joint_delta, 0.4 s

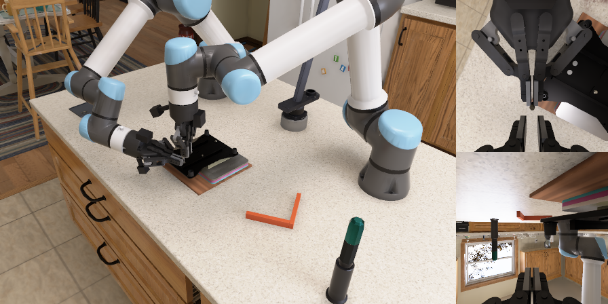R joints 10 43 83 63 22 26, 560 35 114, -50 85 -18, -86 -50 1, 2. L joints 23 17 98 115 90 -37, 541 67 162, 0 0 -100, -87 -50 0, 13. Camera 1036 817 761, -54 -62 -57, -76 65 1

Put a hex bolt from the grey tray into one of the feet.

R503503497487494488498
